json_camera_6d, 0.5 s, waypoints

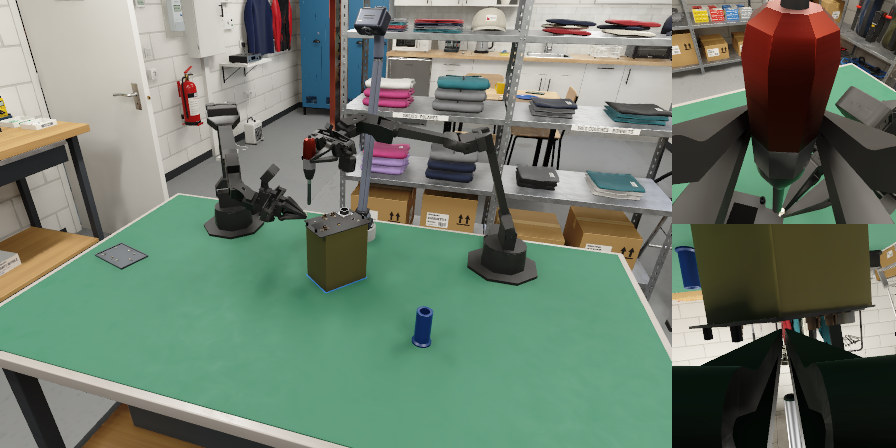R -94 -26 1252, 94 35 -2, 20 -49 85, 2. L -71 -173 1173, -70 57 -43, -68 -36 64, 33. Camera 1507, 0 -89 -45
{"right": {"position": [-0.094, -0.026, 1.252], "rotation": [-0.284, 0.797, 0.532, 0.198, -0.494, 0.846], "gripper": 0.002}, "left": {"position": [-0.071, -0.173, 1.173], "rotation": [-0.215, -0.741, -0.636, -0.678, -0.356, 0.644], "gripper": 0.033}}

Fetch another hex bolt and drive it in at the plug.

{"right": {"position": [-0.179, -0.018, 1.253], "rotation": [-0.443, 0.834, 0.330, 0.100, -0.320, 0.942], "gripper": 0.000}, "left": {"position": [-0.070, -0.173, 1.173], "rotation": [-0.215, -0.742, -0.635, -0.677, -0.355, 0.644], "gripper": 0.023}}
